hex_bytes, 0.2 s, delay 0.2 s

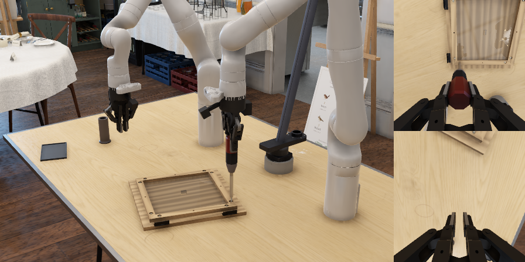R -275 670 1727, 0 100 0, -78 0 -63, 14. L 90 599 1397, -1 100 0, -25 0 97, 32. Camera 821, -1 37 93, 100 2 0

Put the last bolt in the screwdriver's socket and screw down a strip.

800800800800800800D607FF7FE808800800800BD0
